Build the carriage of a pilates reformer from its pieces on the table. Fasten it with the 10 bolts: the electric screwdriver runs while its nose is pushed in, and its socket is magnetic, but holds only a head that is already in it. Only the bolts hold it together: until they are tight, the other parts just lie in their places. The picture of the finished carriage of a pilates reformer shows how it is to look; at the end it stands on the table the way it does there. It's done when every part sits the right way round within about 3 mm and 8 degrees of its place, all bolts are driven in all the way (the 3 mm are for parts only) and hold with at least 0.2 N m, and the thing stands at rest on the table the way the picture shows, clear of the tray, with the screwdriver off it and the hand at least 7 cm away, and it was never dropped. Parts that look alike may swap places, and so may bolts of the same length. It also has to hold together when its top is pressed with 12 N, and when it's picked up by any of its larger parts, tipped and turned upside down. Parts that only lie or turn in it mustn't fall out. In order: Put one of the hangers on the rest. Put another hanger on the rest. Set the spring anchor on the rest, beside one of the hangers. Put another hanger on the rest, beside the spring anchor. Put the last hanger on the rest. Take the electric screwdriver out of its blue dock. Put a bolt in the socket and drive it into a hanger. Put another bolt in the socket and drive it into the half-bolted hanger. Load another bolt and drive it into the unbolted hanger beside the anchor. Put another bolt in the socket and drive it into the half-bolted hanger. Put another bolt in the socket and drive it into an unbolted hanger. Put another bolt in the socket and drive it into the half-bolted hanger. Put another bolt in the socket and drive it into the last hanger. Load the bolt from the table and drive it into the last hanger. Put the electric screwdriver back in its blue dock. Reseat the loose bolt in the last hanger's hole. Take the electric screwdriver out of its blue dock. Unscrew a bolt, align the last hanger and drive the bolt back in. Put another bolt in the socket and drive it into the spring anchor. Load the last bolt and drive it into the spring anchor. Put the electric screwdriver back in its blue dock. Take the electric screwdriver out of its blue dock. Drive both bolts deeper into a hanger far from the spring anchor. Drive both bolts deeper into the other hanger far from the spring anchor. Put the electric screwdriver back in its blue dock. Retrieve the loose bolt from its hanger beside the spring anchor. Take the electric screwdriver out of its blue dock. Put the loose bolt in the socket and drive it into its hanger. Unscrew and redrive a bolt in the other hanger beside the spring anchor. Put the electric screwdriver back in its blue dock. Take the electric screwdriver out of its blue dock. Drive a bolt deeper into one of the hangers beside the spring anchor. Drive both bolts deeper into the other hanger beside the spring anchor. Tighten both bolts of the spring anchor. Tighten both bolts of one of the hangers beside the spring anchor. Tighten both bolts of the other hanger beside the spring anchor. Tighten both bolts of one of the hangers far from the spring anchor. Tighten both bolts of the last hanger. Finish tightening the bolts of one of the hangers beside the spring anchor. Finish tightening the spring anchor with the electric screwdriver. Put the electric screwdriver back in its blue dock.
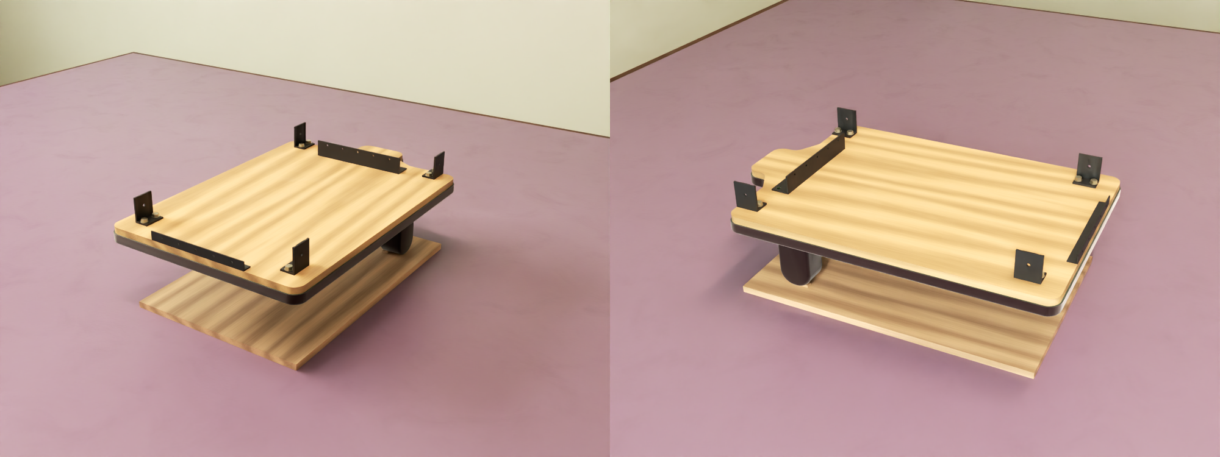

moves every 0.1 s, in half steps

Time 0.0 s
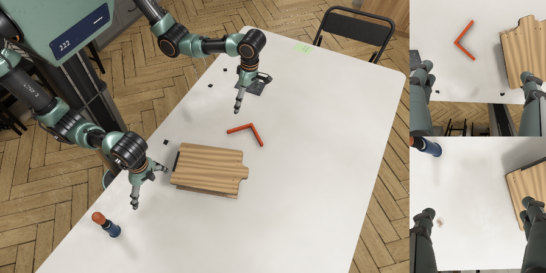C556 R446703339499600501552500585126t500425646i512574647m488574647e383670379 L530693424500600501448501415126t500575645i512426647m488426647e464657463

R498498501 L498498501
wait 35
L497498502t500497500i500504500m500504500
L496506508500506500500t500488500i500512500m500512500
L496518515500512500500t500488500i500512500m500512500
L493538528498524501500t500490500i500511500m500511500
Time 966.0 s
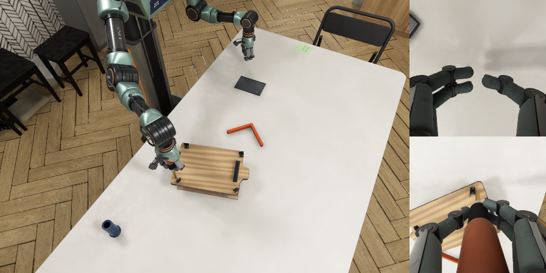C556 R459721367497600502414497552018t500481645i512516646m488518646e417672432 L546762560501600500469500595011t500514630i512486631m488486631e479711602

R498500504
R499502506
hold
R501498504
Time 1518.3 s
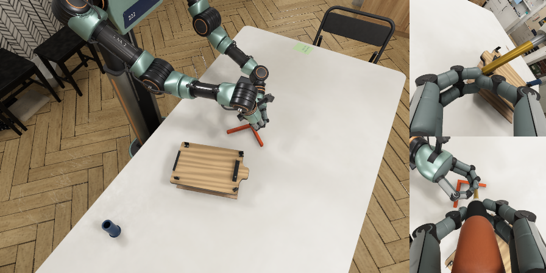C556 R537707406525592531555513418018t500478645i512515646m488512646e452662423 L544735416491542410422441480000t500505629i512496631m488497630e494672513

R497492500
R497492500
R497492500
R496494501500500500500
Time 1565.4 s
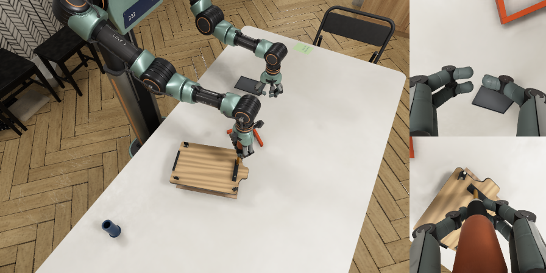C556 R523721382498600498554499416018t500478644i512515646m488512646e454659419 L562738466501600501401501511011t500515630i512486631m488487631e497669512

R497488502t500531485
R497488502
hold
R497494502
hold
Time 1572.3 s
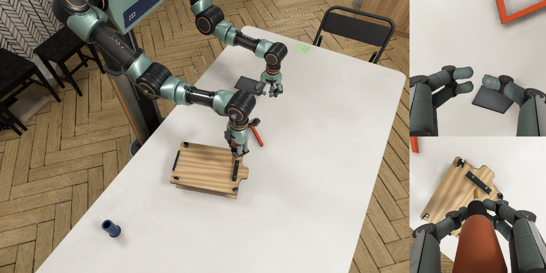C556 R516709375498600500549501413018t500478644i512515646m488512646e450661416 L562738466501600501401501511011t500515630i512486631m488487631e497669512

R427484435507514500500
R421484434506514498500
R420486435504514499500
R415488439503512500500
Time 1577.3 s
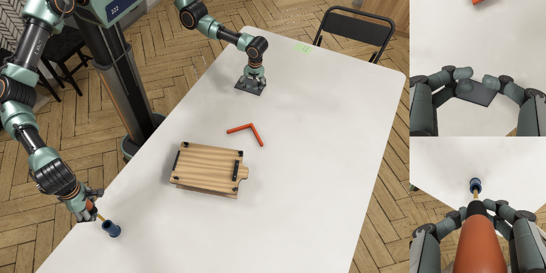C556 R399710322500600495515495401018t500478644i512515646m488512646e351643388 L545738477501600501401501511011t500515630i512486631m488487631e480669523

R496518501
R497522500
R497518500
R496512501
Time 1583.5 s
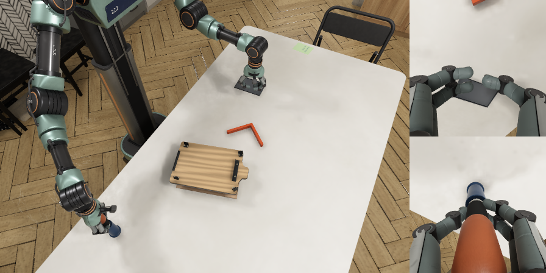C556 R398743322501600495514495401018t500478644i512515646m488512646e367659394 L545738477501600501401501511011t500515630i512486631m488487631e480669523

hold
R500494503
hold
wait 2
Rt500516494i500485494m500488495
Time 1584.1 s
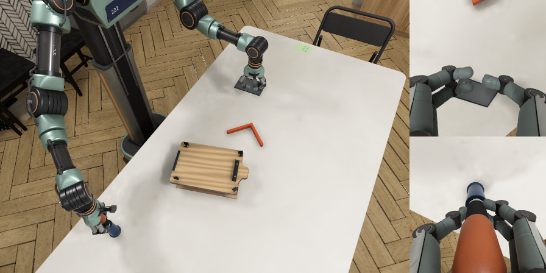C556 R398743322501600495514495401018t500478644i512515646m488512646e367659394 L545738477501600501401501511011t500515630i512486631m488487631e480669523

R499496506t500499500i500499500m500499500
Rt500499500i500501500m500501500
Rt500498500i500503500m500503500
Rt500497500i500503500m500504500
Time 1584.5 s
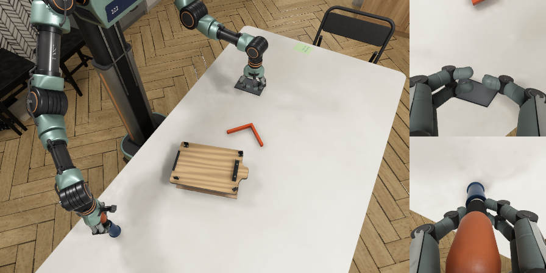C556 R398743322501600495514495401024t500476645i512518647m488515646e366659394 L545738477501600501401501511011t500515630i512486631m488487631e480669523

Rt500492500i500511499m500512500
R500496503t500484500i500519499m500524499
Rt500485501i500519500m500524500
Rt500491500m500515500
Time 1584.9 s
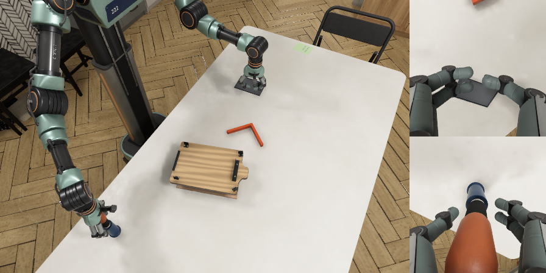C556 R398743322501600495514495401059t500461646i512536647m488537646e367659394 L545738477501600501401501511011t500515630i512486631m488487631e480669523

Rt500498500m500505500
Ri500502500
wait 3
R500492503
R500486503
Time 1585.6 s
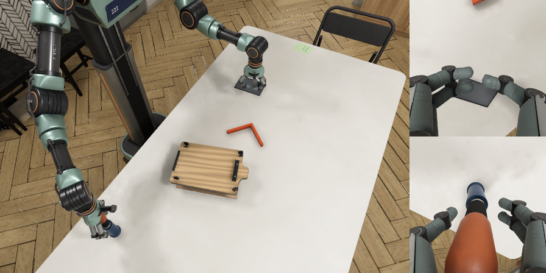C556 R398743322501600495514495401062t500460645i512539647m488539646e366659394 L545738477501600501401501511011t500515630i512486631m488487631e480669523

R497472502
R498458504
R500444503
R500434503
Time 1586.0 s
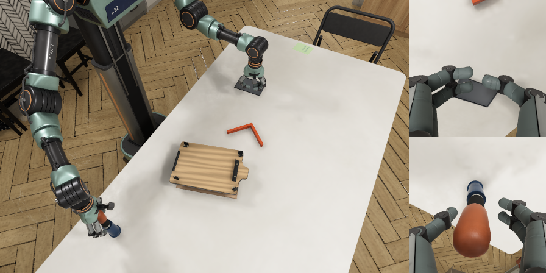C556 R398736322501600495514495401062t500460645i512539647m488539646e361656393 L545738477501600501401501511011t500515630i512486631m488487631e480669523

R500426503
R500424503
R500430503
R497438502
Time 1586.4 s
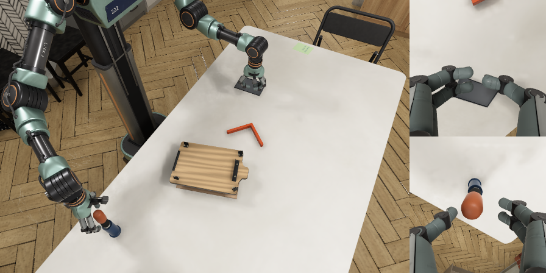C556 R398722322501600495514495401062t500460645i512539647m488539646e354649391 L545738477501600501401501511011t500515630i512486631m488487631e480669523

R498450504
R498466504
R499480506
hold
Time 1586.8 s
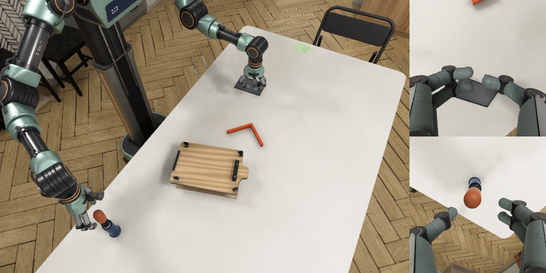C556 R398714322501600495514495401062t500460645i512539647m488539646e351645389 L545738477501600501401501511011t500515630i512486631m488487631e480669523

hold
hold
hold
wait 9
R500490503
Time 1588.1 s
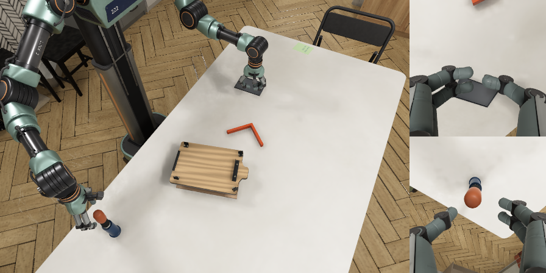C556 R398714322501600495514495401062t500460645i512539647m488539646e351644389 L545738477501600501401501511011t500515630i512486631m488487631e480669523

R498482501
R498472501
R498466504
R498466504
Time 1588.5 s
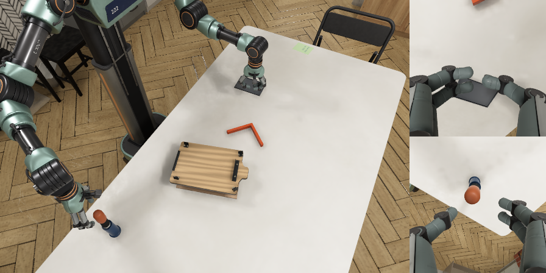C556 R398709322501600495514495401062t500460645i512539647m488539646e350641388 L545738477501600501401501511011t500515630i512486631m488487631e480669523

R499474506
R498482504
hold
hold
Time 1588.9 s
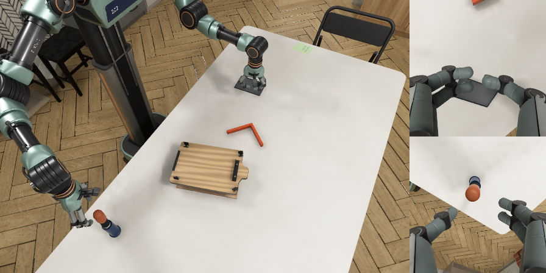C556 R398707322501600495514495401062t500460645i512539647m488539646e349639387 L545738477501600501401501511011t500515630i512486631m488487631e480669523

hold
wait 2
B500496500
B500489500
B500481500
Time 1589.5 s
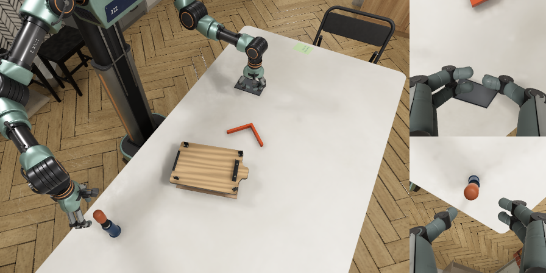C556 R397706320500600495514495401062t500460645i512539647m488539646e348639386 L544738475501600501401501511011t500515630i512486631m488487631e479669521

B500474500
R496502498 B500467501
B500460501
B500454500
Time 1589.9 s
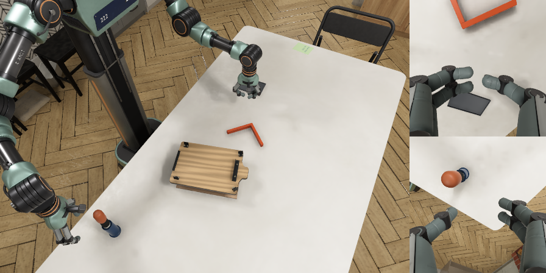C556 R389706308501600495514495401062t500460645i512539647m488539646e341639375 L536738462501600501401501511011t500515630i512486631m488487631e473669510

B499449500
B499444501
B500437501
B500433501
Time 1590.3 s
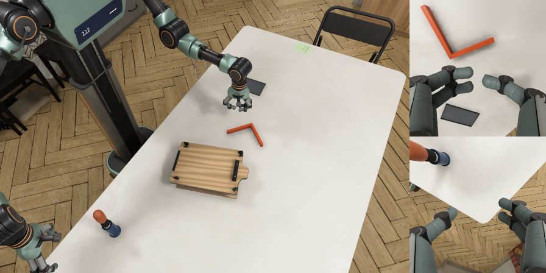C556 R377706288501600495515495401062t500460645i512539647m488539646e330639355 L524738443501600501401501511011t500515630i512486631m488487631e461669491

B500429501
B499427501
B500424500
R498496504 B499423500
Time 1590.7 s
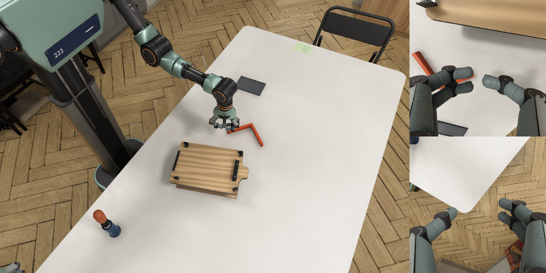C556 R362707261501600495515495401062t500460645i512539647m488539646e315639330 L508738417501600501401501511011t500515630i512486631m488487631e445669466

B500424501
B499422501
B500423501
B500427501
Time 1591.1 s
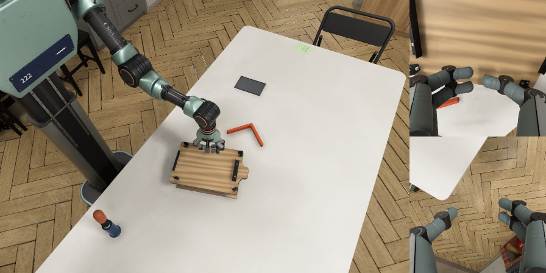C556 R346707234501600495515495401062t500460645i512539647m488539646e299639303 L492738390501600501401501511011t500515630i512486631m488487631e429669439

B500428501
B499432501
B499435501
B500441500
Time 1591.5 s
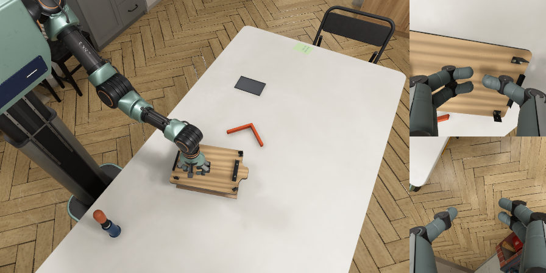C556 R333707211501600495515495401062t500460645i512539647m488539646e285639278 L478738367501600501401501510011t500515630i512486631m488487631e415669415

B500444500
B500450500
B500458501
B500464501
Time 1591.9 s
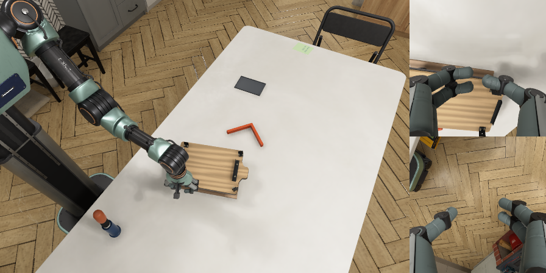C556 R323707193501600495515495401062t500460645i512539647m488539646e274639260 L468738350501600501401501510011t500515630i512486631m488487631e404669397

B500470501
B499477500
B500486500
B500493500
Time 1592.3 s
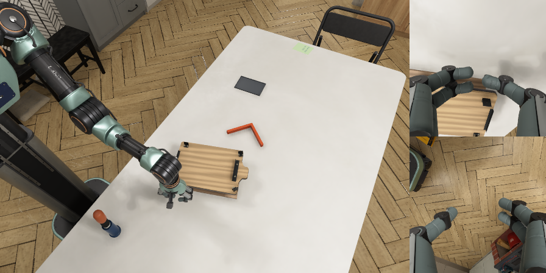C556 R319707186501600495515495401062t500460645i512539647m488539646e269639251 L464738343501600501401501510011t500515630i512486631m488487631e399669389

hold
hold
hold
hold
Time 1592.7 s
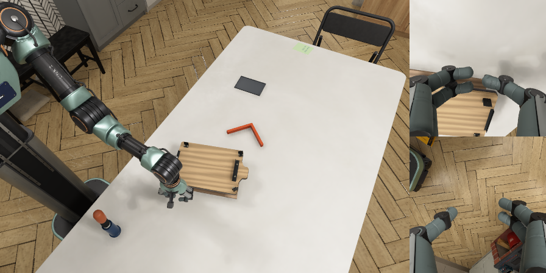C556 R319706187501600495515495401062t500460645i512539647m488539646e269639251 L464738343501600501401501510011t500515630i512486631m488487631e399669388

hold
hold
hold
hold
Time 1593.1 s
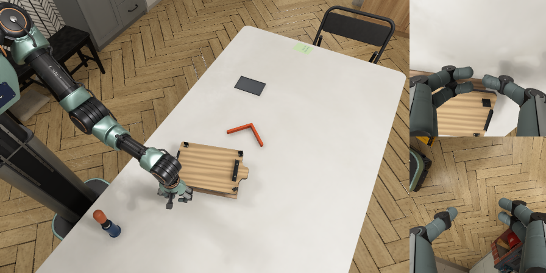C556 R319707186501600495515495401062t500460645i512539647m488539646e269639251 L464738343501600501401501510011t500515630i512486631m488487631e399669388

hold
hold
hold
Lt500503503i500498503m500497503
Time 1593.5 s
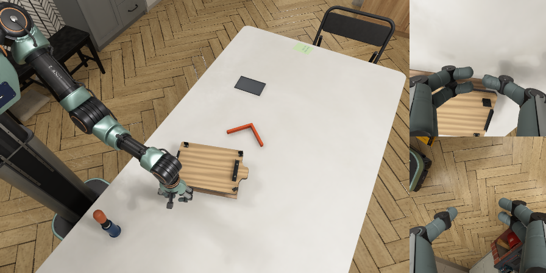C556 R319707186501600495515495401062t500460645i512539647m488539646e269639251 L464738343501600501401501510011t500515630i512486631m488487631e399669388

Lt500517513i500484513m500483513
Lt500538518i500462518m500461518
Lt500549513i500448513m500447513
Lt500540504i500460504m500460504
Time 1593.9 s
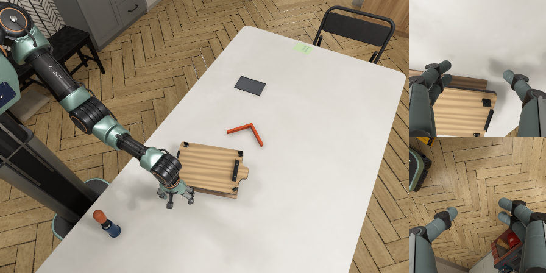C556 R319707186501600495515495401062t500460645i512539647m488539646e269639251 L464738343501600501401501510097t500556649i512443650m488443650e399669388

Lt500526498i500477498m500477498
Lt500513497i500489497m500489497
hold
hold
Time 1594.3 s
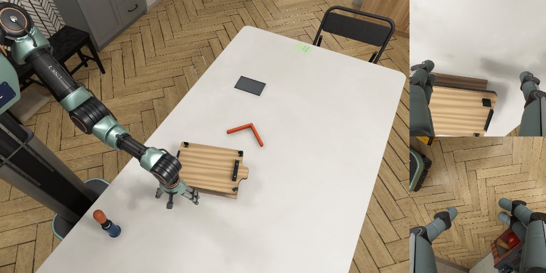C556 R319707186501600495515495401062t500460645i512539647m488539646e269639251 L464738343501600501401501510126t500575646i512427647m488427647e399669388

Lt500498500i500502500m500502500
L493504500497502502500t500489500i500511500m500511500
L486510498492504506500t500488500i500512500m500511500
L466520495486506511500t500489499i500511499m500510499
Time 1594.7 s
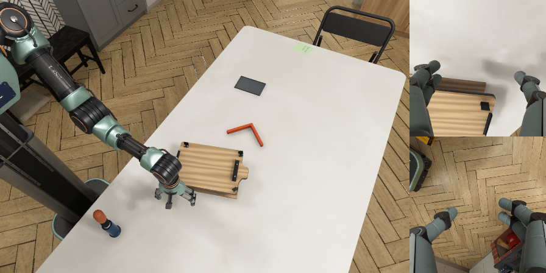C556 R319707186501600495515495401062t500460645i512539647m488539646e269639251 L462740342498600498401498512109t500564646i512438647m488437647e399670389

L448526491477510517500t500492499i500511499m500510499
L427534489469512523500t500494500i500512500m500511500
L418536486463514525500t500495500i500513500m500512500
L411536484457514526500t500494500i500513500m500512500
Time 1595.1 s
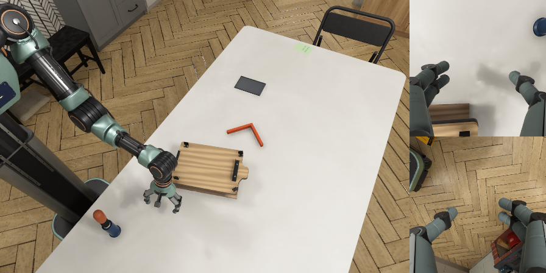C556 R319707186501600495515495401062t500460645i512539647m488539646e269639251 L447747338482596477403487522088t500556646i512452646m488450647e393675394

L406530480453514527500t500493500i500511500m500512500
L405518483446512525500t500492500i500505500m500505500
L403508487443510524500t500491500i500504500m500505500
L409498495439506522500t500491500i500502500m500503500
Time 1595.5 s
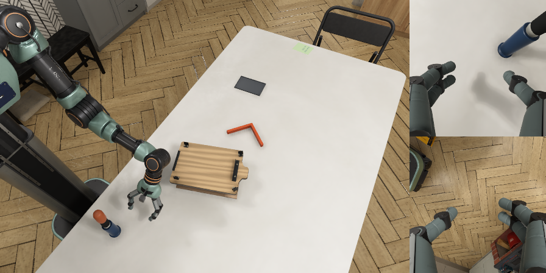C556 R319707186501600495515495401062t500460645i512539647m488539646e269639251 L427750334463577447409481536071t500547646i512460646m488458647e385682404

L415488496435504520500t500501500i500502500m500502500
L424474504435498516500t500491499i500511499m500511499
L433462510435492513500t500477496i500519497m500520497
L441452521437488512500t500471494i500521496m500522496
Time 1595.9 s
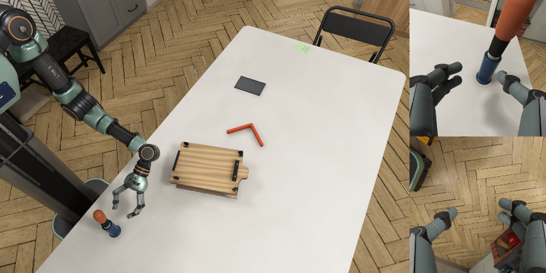C556 R319707186501600495515495401062t500460645i512539647m488539646e269639251 L412744334459542419409489541041t500531644i512473645m488472645e374687416

L450444527440484510500t500503501i500492501m500493501
L462442533446480508500
L474448532452480506500
L483460527464484505500
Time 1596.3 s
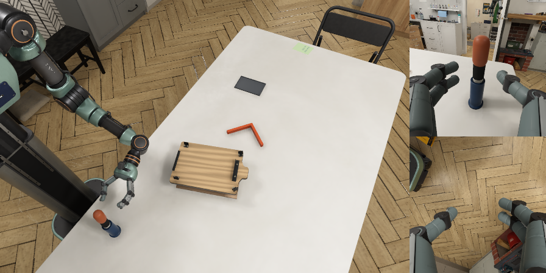C556 R319707186501600495515495401062t500460645i512539647m488539646e269639251 L405732340469508405405498531059t500539646i512463647m488463647e363688427

L491474519477488502500
L497486512488494501500
hold
hold
L498498501
